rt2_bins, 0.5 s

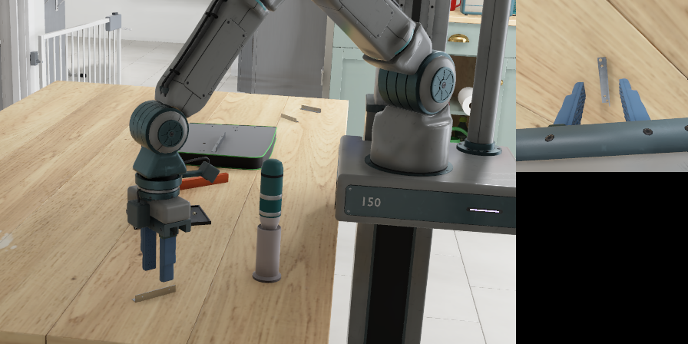R 435 -396 45, -1 0 -100, 72 69 0, 40. Base. Camera 1640 -133 581, -95 -9 -29, -11 99 4

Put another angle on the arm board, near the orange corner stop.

0 137 128 113 128 128 128 226 128 128 128
